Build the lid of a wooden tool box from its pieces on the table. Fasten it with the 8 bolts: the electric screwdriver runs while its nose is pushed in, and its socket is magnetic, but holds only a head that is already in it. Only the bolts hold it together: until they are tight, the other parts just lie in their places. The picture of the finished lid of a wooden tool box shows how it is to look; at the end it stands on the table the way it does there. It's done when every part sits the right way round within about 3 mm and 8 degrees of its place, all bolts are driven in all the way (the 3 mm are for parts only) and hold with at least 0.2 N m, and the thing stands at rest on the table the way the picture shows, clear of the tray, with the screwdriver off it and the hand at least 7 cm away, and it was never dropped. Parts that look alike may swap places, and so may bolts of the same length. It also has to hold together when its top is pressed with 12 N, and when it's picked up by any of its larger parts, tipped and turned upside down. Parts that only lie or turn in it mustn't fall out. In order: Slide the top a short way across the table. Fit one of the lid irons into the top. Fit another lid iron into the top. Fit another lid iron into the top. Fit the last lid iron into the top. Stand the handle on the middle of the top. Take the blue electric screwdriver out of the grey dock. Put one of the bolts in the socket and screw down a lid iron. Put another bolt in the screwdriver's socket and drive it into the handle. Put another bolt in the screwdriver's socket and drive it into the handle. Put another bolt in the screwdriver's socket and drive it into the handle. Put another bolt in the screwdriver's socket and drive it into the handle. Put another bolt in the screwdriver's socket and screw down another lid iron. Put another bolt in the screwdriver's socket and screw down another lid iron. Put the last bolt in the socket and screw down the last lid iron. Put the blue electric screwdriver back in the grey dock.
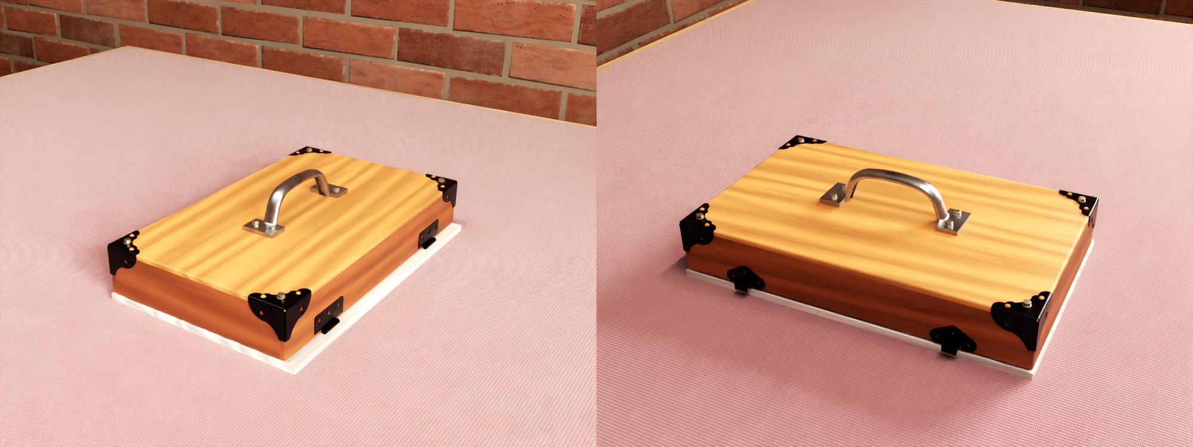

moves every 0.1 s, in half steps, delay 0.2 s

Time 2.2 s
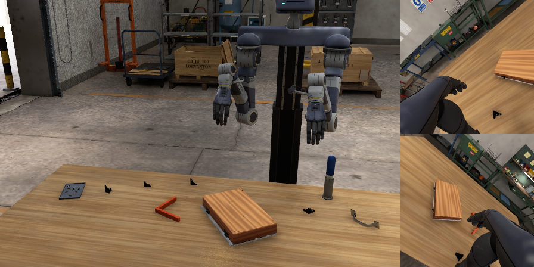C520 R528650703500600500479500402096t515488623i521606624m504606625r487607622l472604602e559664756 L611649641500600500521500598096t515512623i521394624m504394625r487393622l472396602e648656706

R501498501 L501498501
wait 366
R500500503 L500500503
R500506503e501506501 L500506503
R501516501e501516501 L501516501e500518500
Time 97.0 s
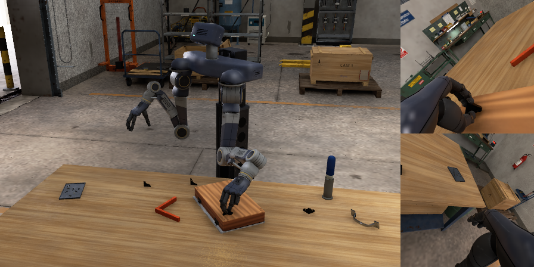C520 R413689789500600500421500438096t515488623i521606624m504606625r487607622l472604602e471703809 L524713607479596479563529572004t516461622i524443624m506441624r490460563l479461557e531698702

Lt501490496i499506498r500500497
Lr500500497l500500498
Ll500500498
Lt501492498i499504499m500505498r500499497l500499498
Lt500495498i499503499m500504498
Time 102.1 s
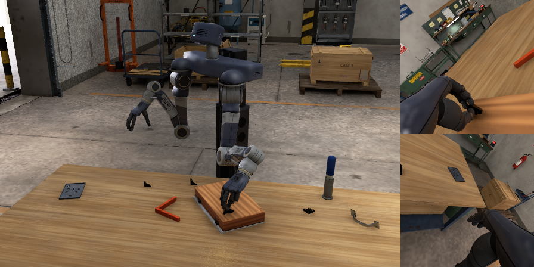C520 R413689788500600500421500438096t515488623i521606624m504606625r487607622l472604602e471703809 L524710606486598484559522577004t515462623i523444625m506443624r490457556l478459551e530697699

L493492481520478483500
L493492481520478483500
L492492482520478483500
L492492482519478482500
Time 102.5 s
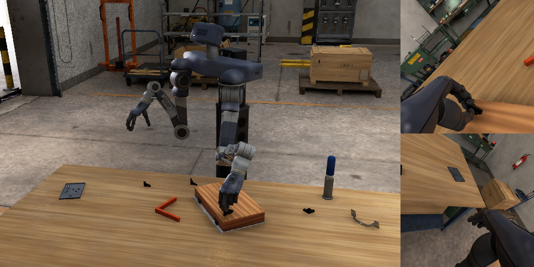C520 R413689788500600500421500438096t515488623i521606624m504606625r487607622l472604602e471703809 L522709601501600501545499589004t515462623i523444625m506443624r490457556l478459551e528692691

L493494481519478482500
L489496474522484485500
L485498465525490484500
L488506468522494487500
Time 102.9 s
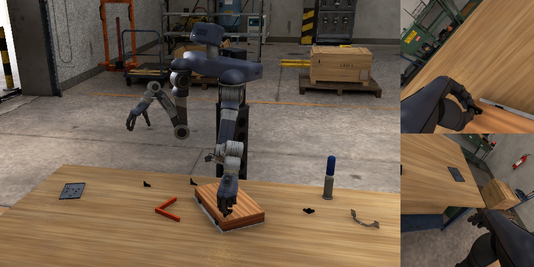C520 R413690788500600500421500438096t515488623i521606624m504606625r487607622l472604602e471703809 L521708597511598515532482593004t515462623i523444625m506443624r490457556l478459551e524685682

L493518478515498492500
L497524489507500495500
L497524497
L499518504
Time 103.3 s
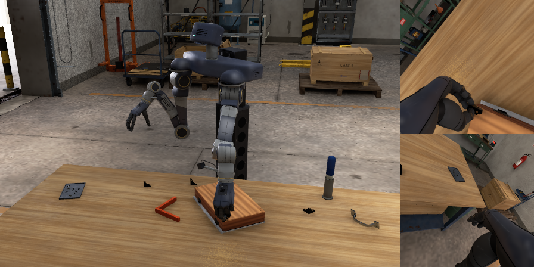C520 R413689788500600500421500438096t515488623i521606624m504606625r487607622l472604602e471703809 L519712592517594528528468590004t515462623i523444625m506443624r490457556l478459551e523677674

L502510510
L503502511
L503500511
L502504507
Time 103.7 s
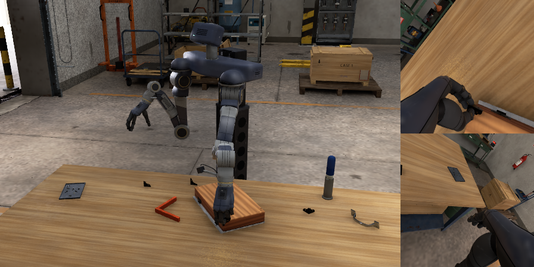C520 R413689788500600500421500438096t515488623i521606624m504606625r487607622l472604602e471703809 L520715593517595528528468591004t515462623i523444625m506443624r490457556l478459551e524679675

L502508504
L500510503
L500508503
L500506503
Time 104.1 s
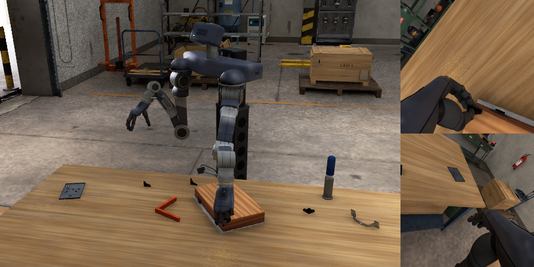C520 R413689788500600500421500438096t515488623i521606624m504606625r487607622l472604602e471703809 L520716593517595528528469591004t515462623i523444625m506442624r490457556l478459551e524680676

hold
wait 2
L502506504
hold
Lt500499500i500500499m500500499r500500501l500500501
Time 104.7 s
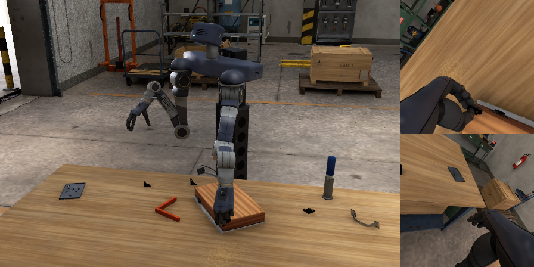C520 R413690789500600500421500438096t515488623i521606624m504606625r487607622l472604602e471703809 L520716593517595527528469591004t515463623i523444625m506443624r490457556l478459551e524680676

Lt500502501i501497500m500498500r500500503l501501503
Lt500506502i501494501m500495501r500501505l501502507
Li501494501r500502505l500502505
Lt500508502r500501504l500501503
Li500499500l500500502
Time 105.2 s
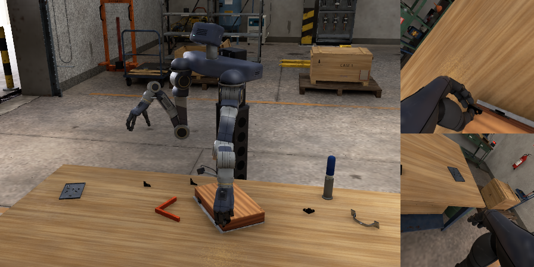C520 R413690788500600500421500438096t515488623i521606624m504606625r487607622l472604602e471703809 L519716593517595527528469591010t515464623i524439625m506439625r490458561l479461556e524680676

L503504505t500511501i500497500m500496500r500500502
L503500505t500507501i500499500m500499500r500500502l500500502
L503492503t500513500i500495500m500495500
L501480501i500496500m500496500r500500502
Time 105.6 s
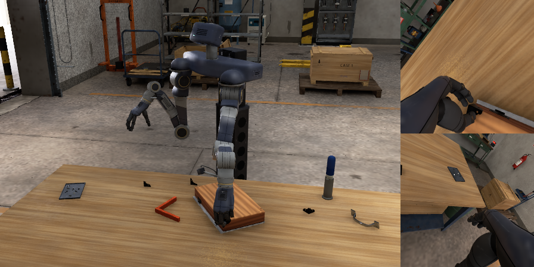C520 R413690788500600500421500438096t515488623i521606624m504606625r487607622l472604602e471703809 L520717594517594528528468590022t515473624i524436625m506436625r490459564l479461558e524680676

L501468501t500501500r500501501
L500464503t500496500r500501501
L500466503r500501501
L499470501
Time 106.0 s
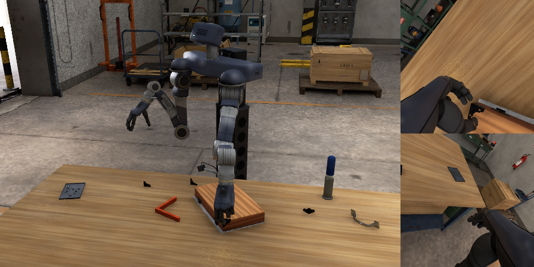C520 R413689788500600500421500438096t515488623i521606624m504606625r487607622l472604602e471703809 L520711594517595528528468591031t515477624i524432625m506432625r490459565l478461559e524679675

L499480501
L500490503
hold
hold
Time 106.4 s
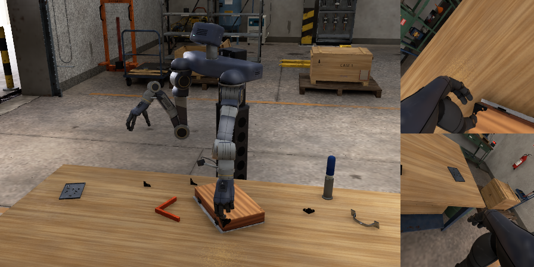C520 R413689788500600500421500438096t515488623i521606624m504606625r487607622l472604602e471703809 L520707594517595528528468591028t515475624i524432625m506432625r490460566l478461559e523677674

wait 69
Lt500502500i499496501m500502499
Lt500512502i498485503m499514490
Lt500526501i497472501m499524471
Lt501531499i496469498m500521458
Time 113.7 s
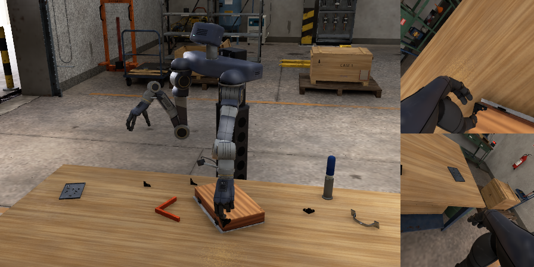C520 R413689788500600500421500438096t515488623i521606624m504606625r487607622l472604602e471703809 L520707594517595528528468591032t515478625i523427627m506436623r490460566l478461559e523677674

Lt500526497i494478496m501508464
Lt500515497i494489497m501502482
Lm500502493
Lm500501496
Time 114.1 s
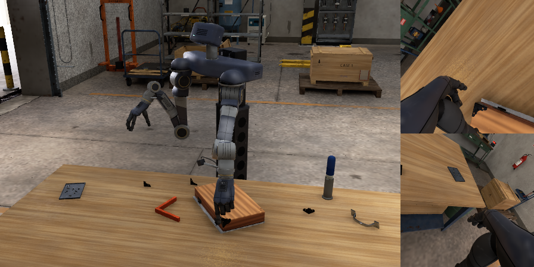C520 R413689788500600500421500438096t515488623i521606624m504606625r487607622l472604602e471703809 L520707594517595528528468591070t515511624i517395624m506455579r490460566l478461559e523677674

Lm500500496
hold
hold
hold
hold
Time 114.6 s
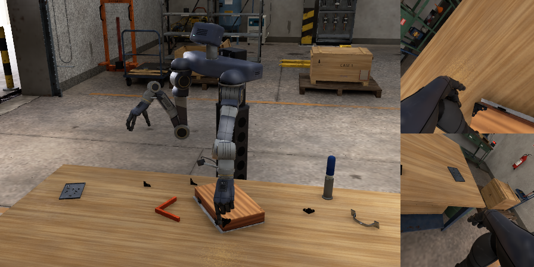C520 R413689788500600500421500438096t515488623i521606624m504606625r487607622l472604602e471703809 L520707594517595528528468591071t515512623i515396624m506457574r490460566l478461559e523677674

Lt500495501i500502500
L492498512499504501500t500485501i500510501
L479500527499510501500t500484500i500512501
L464500543497516500500t500487496i500510500
L455498554494520500500t500489489i500509491
L445500561494524500500t501489484i500510486
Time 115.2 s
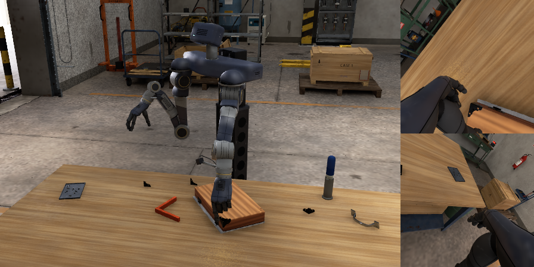C520 R413689788500600500421500438096t515488623i521606624m504606625r487607622l472604602e471703809 L514707600519595524536470588046t515494622i515410626m506457574r490460566l478461559e522681678

L439502569494528500500t501490486i501510483
L436502574495530503500t501488492i501510489
L435502579495530503500t501490497i502510495
L434502577495530503500t501488499i501510499
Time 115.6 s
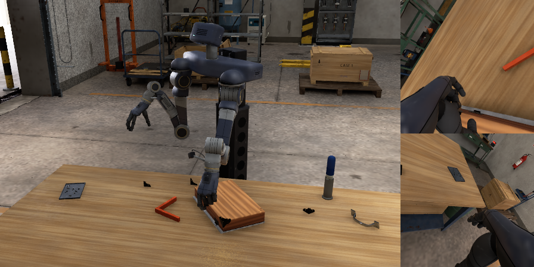C520 R413690788500600500421500438096t515488623i521606624m504606625r487607622l472604602e471703809 L503708612522596516552475581028t516482607i516423609m506457574r490460566l478461559e520689689

L434502577495530503500i502512500
L434504577495530503500i501510500
L433504575495530503500i500505500
L435502573496530504500t500498501i500501500
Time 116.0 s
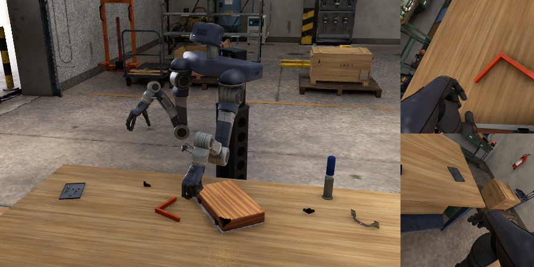C520 R413690788500600500421500438096t515488623i521606624m504606625r487607622l472604602e471703809 L488709629523597506570480568009t517471606i518436608m506457574r490460566l478461559e520695700

L435502576496530504500t500499498i501507497m500500499r500500499l501500499
L436504577496530504500t501490495i503515493m500500497r500500497l501500497
L436504577495530506500t502483491i504519489m500500497
L435502576496530507500t502486494i502512494m500500497r500500497
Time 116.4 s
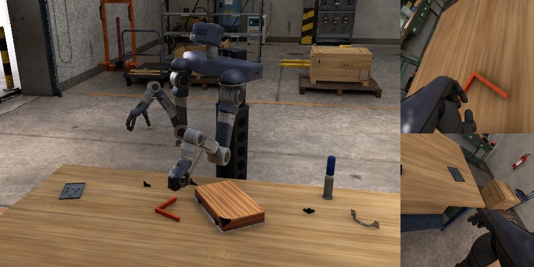C520 R413690788500600500421500438096t515488623i521606624m504606625r487607622l472604602e471703809 L471710647520598496586485549000t518464603i520448603m506457572r490460564l479461557e521699708

L436502574497530506500t500505504i498490506m500500502r500500502l500500502
L438504576497530506500t499506504i498490505r500500502
L438504576496530507500m500500503
L436504574496530507500r500500501l500500502
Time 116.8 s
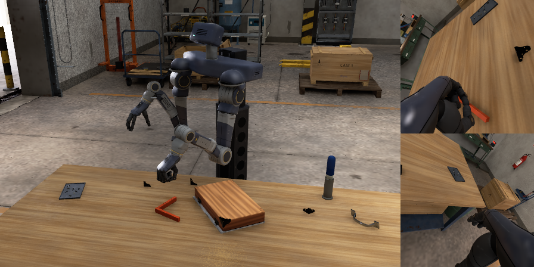C520 R413690789500600500421500438096t515488623i521606624m504606625r487607622l472604602e471703809 L458710661515598490594489531000t518464605i519443607m506457573r490460565l479461558e523700714

L436502574496530507500l500500501
L439502571497528506500
L443502567499526507500
L448502558499524507500
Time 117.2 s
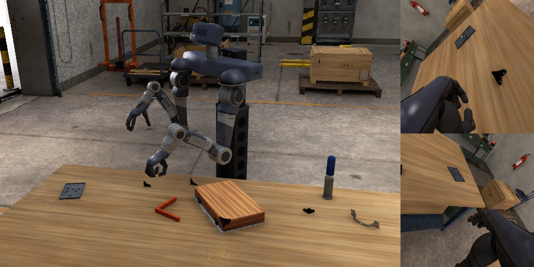C520 R413690789500600500421500438096t515488623i521606624m504606625r487607622l472604602e471703809 L444711676507599485599494509004t517467606i518440608m506457574r490460566l479461559e522700716

L455502551500522506500
L461500543499518504500
L468500539499516504500
L476500530499512504500
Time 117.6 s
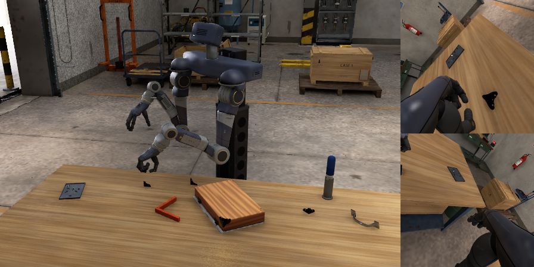C520 R413690789500600500421500438096t515488623i521606624m504606625r487607622l472604602e471703809 L433712688501599483600498493004t517467606i518440608m506457574r490460566l479461559e519700716

L483500522500510503500
L491498513500506503500
L497498506
hold
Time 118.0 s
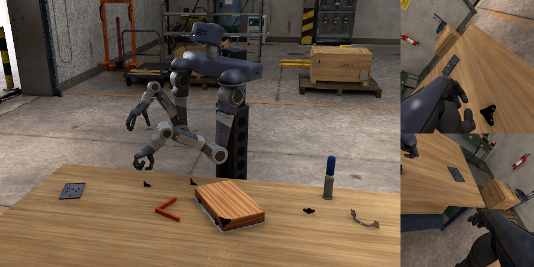C520 R413690789500600500421500438096t515488623i521606624m504606625r487607622l472604602e471703809 L428712693498598483599500486004t517467606i518440608m506457574r490460566l479461559e518699715

hold
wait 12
L501504501
L503522500
L504538501
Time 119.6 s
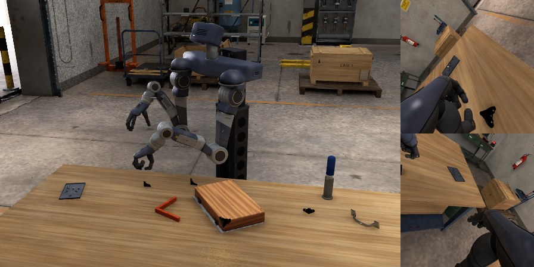C520 R413690789500600500421500438096t515488623i521606624m504606625r487607622l472604602e471703809 L428712693497598483599500486004t517467606i518440608m506457574r490460566l479461559e518700716

L506548503
L506550503
L504546501
L501538501
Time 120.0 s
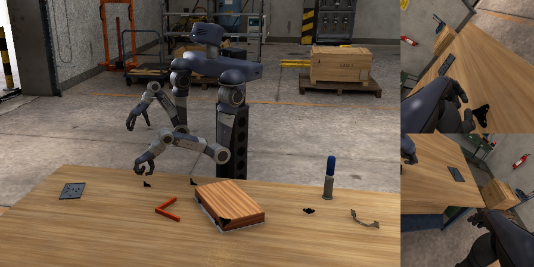C520 R413690789500600500421500438096t515488623i521606624m504606625r487607622l472604602e471703809 L429722693498599483599500485004t517467606i518440608m506457574r490460566l479461559e523701718

L501530501
L501520499
L500510492
L499502486
